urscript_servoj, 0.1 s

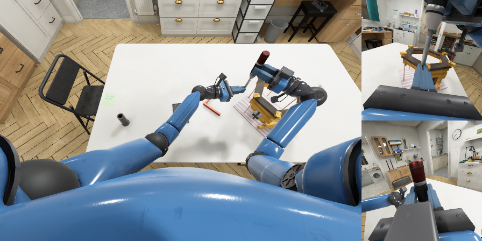R joints 40 16 104 91 -90 -60, 549 -319 378, 63 77 1, 77 -63 0, 30. L joints -35 29 64 79 -45 99, 550 -306 236, 18 -98 -10, -98 -18 0, 2. Torso joints 681. Base. Head 0 64. Camera 93 0 826, 44 0 -90, 0 -100 0
servoj([0.6986, 0.2811, 1.8238, 1.5879, -1.5770, -1.0386]) # right
rq_move(175) # right
servoj([-0.6143, 0.4999, 1.1102, 1.3862, -0.7837, 1.7272]) # left
rq_move(250) # left
set_torso([0.681])
set_base([0.000, 0.000, 0.0000])
set_head([0.0010, 1.1187])

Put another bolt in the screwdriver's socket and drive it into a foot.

servoj([0.6982, 0.2785, 1.8229, 1.5839, -1.5775, -1.0435]) # right
rq_move(255) # right
servoj([-0.6145, 0.4989, 1.1148, 1.3944, -0.7838, 1.7227]) # left
rq_move(255) # left
set_head([0.0038, 1.1187])
